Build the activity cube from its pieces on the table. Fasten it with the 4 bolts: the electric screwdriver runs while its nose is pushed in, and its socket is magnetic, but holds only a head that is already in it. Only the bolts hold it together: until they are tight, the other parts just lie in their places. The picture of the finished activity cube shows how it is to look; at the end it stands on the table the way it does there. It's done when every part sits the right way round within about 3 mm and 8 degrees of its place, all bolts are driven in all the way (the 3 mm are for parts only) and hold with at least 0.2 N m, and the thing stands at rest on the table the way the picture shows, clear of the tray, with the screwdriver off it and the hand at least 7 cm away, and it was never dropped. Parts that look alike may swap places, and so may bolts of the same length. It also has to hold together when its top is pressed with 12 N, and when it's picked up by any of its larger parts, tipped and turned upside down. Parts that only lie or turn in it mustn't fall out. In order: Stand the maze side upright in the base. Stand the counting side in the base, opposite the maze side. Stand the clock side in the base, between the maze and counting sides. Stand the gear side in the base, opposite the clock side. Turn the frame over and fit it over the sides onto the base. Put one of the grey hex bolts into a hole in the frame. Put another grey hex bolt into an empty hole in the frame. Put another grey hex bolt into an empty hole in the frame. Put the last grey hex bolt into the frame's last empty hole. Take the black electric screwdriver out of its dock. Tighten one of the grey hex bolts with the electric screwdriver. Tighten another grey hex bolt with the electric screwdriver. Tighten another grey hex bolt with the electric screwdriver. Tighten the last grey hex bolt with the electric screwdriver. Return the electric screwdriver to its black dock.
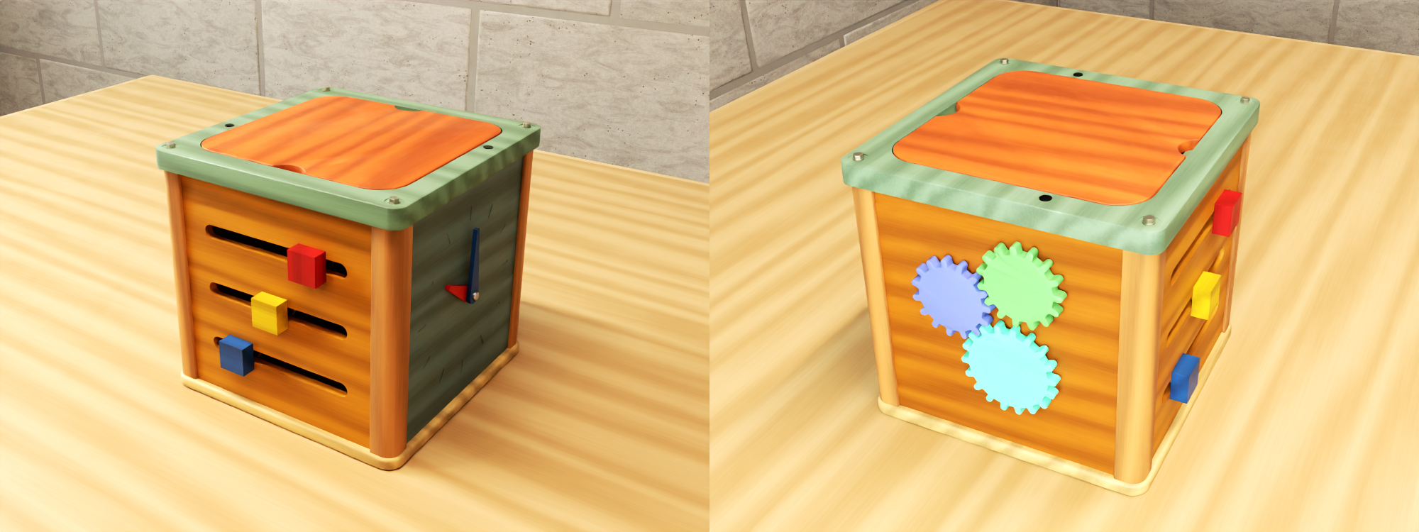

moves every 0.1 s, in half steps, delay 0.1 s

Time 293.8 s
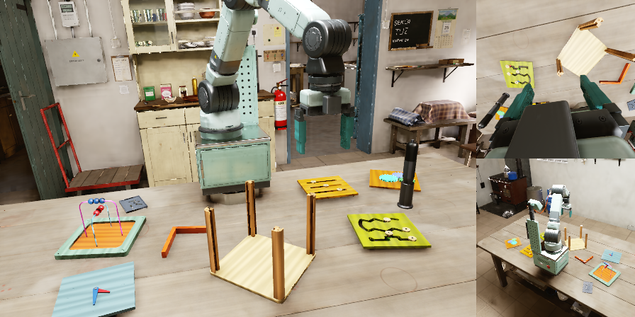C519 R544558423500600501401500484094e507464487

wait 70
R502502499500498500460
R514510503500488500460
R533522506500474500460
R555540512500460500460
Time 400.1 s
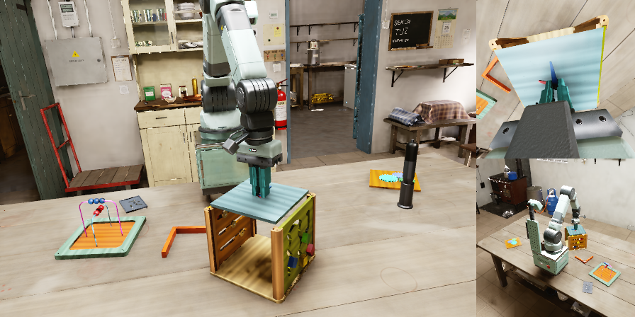C519 R508585426500600500582500443012e489466479

R500506500
R500504500
R500504500
R500504500
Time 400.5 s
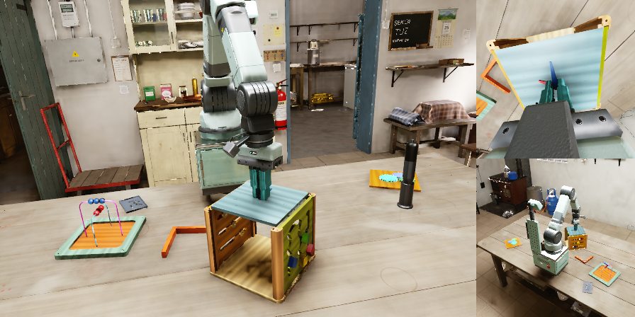C519 R508586426500600500582500443012e490467478

R500500500
hold
hold
hold
hold
hold
hold
hold
hold
hold
R502498499
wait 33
R500500500499500498528
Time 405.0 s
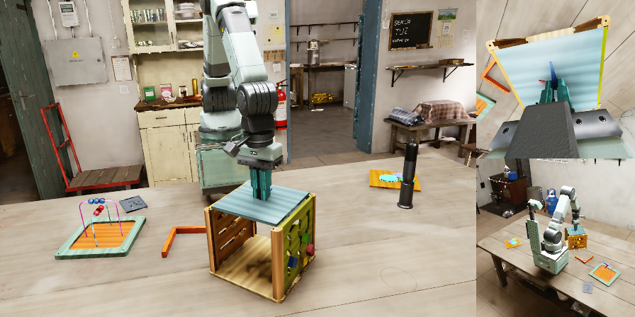C519 R508586426500600500582500443012e490467478

hold
hold
hold
hold
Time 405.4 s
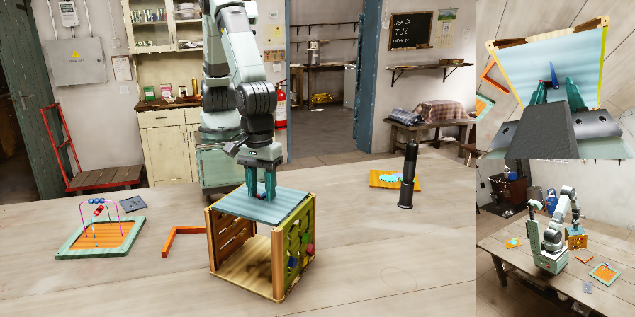C519 R508586426501600499582499443040e489466478

hold
R500490500497504503500
R501474502494508507500
R504460505488518513500
R509454511480530521500
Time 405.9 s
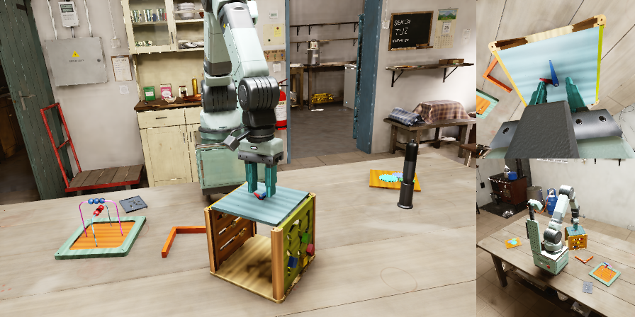C519 R508583426497600496580500440040e491465480

R515458516473536524490
R518466517468538522500
R518474518465538521500
R518480518463536520500
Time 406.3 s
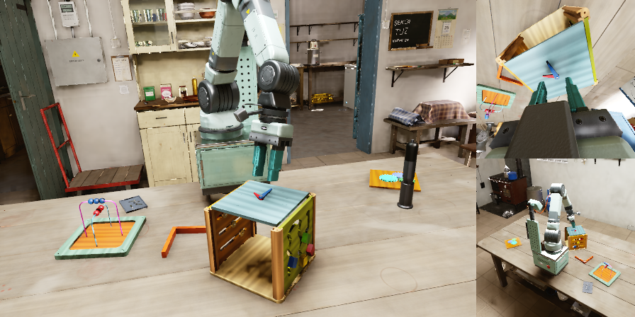C519 R511575429479596479562497422040e502460493

R520486522461536516500
R520490522460534512500
R521492524455534512500
R521496526452532509500
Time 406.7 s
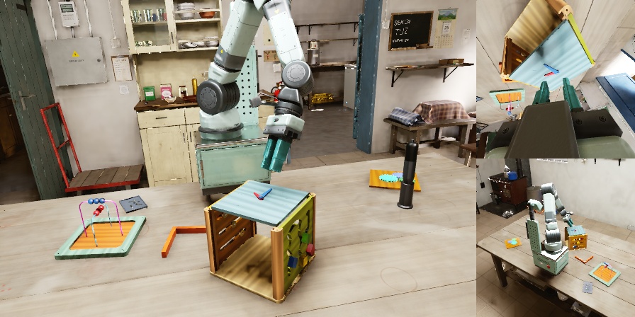C519 R515571433462584461542478412030e517460505

R522500528448530506500e603544577
R520504528443530504500
R523508530440528501500
R521512530438524497500
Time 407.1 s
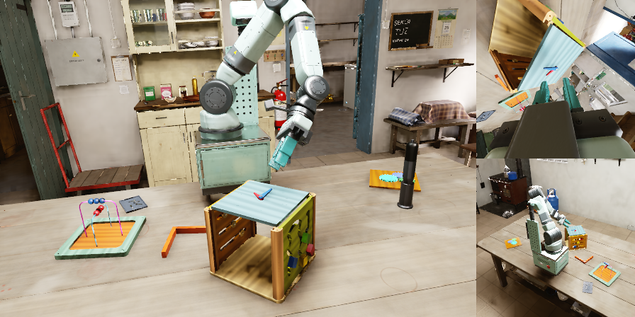C519 R519571439448563442525446420030e537468521

R518516529438520495500
R519520531436516491500
R516524528437512489500
R512532523437510489500
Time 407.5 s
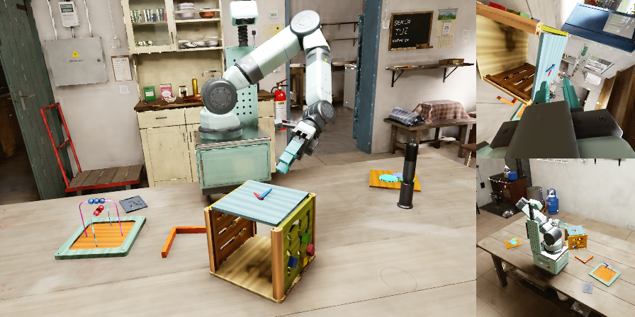C519 R523575445442535426513415449030e558491542

R507542517439506488500
R503550512443502487500
R497546503452498489500
R492534490469498493500
